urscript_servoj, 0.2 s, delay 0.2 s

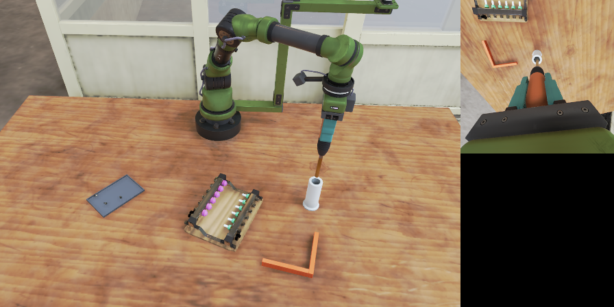R joints -14 33 46 63 -61 114 -63, 363 308 283, 0 -1 -100, -99 17 0, 32. Camera 1109 109 884, -74 -4 -68, -6 100 0
servoj([-0.2524, 0.5800, 0.8009, 1.1037, -1.0610, 1.9818, -1.1001])
rq_move(169)

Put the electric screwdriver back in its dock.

servoj([-0.2453, 0.5820, 0.8046, 1.1226, -1.0471, 1.9482, -1.0822])
rq_move(213)
